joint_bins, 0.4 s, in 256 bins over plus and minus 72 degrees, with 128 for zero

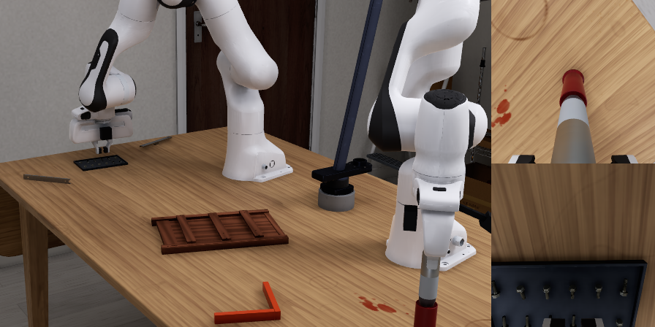R joints -6 27 -33 140 41 22 -160, 384 -693 44, 0 0 -100, -100 9 0, 11. L joints -29 -7 -17 147 -4 39 -88, 371 676 206, -1 1 -100, 71 71 0, 55. Camera 1359 1529 774, -54 -78 -31, -83 56 2

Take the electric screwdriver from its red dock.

128 128 128 128 128 128 128 36 128 131 128 129 129 124 127 177
